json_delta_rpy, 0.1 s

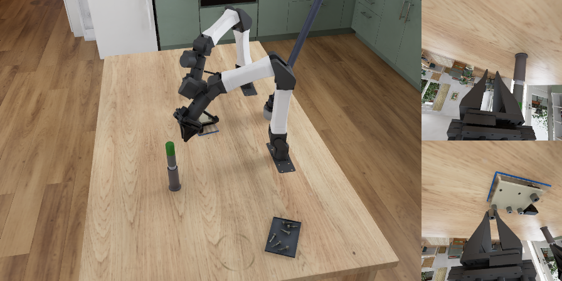R 346 -89 92, 30 23 -93, -60 80 1, 14. L 439 265 128, 64 13 -76, -29 95 -8, 17. Camera 510 1535 1064, -11 -79 -60, -99 16 -4

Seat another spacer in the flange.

{"right": {"position": {"x": -8.9, "y": 15.3, "z": -3.1}, "rotation": {"roll": 0.1, "pitch": -0.1, "yaw": 2.8}, "grip": 0.13}, "left": {"position": {"x": 1.3, "y": 16.7, "z": 0.5}, "rotation": {"roll": -0.3, "pitch": 0.3, "yaw": 3.9}}}
